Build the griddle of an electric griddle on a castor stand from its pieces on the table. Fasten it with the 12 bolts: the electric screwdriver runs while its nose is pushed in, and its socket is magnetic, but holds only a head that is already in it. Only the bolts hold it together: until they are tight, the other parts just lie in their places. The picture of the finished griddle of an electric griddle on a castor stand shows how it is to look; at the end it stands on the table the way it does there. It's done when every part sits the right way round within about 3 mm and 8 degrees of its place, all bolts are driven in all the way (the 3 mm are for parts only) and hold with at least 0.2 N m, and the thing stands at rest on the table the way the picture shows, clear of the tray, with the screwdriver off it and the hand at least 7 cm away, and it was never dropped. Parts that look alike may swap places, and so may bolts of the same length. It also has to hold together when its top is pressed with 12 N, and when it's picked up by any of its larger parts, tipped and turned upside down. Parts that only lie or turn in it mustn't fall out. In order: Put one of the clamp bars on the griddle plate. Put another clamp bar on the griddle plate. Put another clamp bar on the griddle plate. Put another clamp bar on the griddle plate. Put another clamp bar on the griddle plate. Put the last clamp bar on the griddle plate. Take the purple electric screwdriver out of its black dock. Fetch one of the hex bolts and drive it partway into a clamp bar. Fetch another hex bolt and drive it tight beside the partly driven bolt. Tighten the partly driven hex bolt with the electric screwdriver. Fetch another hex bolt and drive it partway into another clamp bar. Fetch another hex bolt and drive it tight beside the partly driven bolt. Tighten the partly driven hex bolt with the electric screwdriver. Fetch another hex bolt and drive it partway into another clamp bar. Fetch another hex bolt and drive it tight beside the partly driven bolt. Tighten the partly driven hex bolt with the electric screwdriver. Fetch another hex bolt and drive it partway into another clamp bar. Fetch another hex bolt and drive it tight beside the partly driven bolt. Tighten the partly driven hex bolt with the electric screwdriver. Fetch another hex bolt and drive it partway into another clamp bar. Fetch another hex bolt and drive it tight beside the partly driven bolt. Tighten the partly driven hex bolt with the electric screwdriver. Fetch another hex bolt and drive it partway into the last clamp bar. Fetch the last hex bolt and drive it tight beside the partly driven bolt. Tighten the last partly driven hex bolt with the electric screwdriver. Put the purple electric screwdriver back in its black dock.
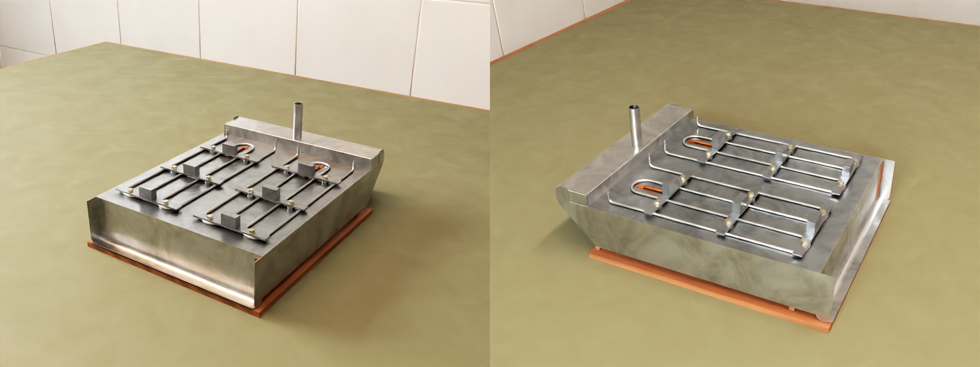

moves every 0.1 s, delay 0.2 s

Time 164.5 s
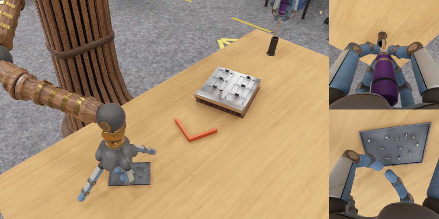C543 R463712389499600500565500424012t500484663i646500658m500516663r354500657e370621432 L652662599499600496418497443028t500524679i525500679m500477679r478500679e563603656

L489521489e499512495
L495529495
L498534498
L499535499
L499533499e497513491
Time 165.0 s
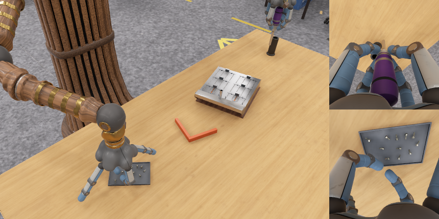C543 R463712390499600500565500424012t500484663i646500658m500516663r354500657e370622432 L645672590499600496418497443028t500525679i525500679m500477678r478500679e561610655

L499527500
L498521500
L497514501r509501496
L497508501
L498503501
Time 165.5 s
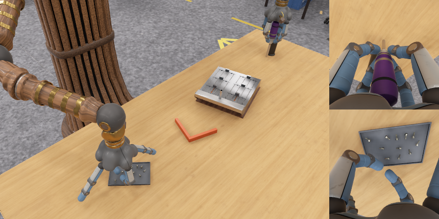C543 R463712389499600500565500424012t500484663i646500658m500516663r354500657e370621432 L645689590499600496418497443028t500525679i525500679m500477678r478500679e559617652

L499501500
hold
hold
hold
hold
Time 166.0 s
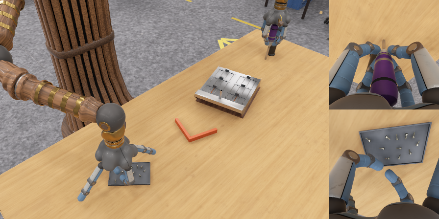C543 R463712389499600500565500424012t500484663i646500658m500516663r354500657e370621432 L645693590499600496418497443028t500525679i525500679m500477678r478500679e558619652

Li492501497m500505498r508500497
Lt500496498i494501497m500504498r506500497
L499500500i494501498m500503499r505500498
L499501500t500497499i495501498
L499501500m500502499r504500498
L499502501i496501498
L499503501r504500499
Lt500498499
L498502500r503500499
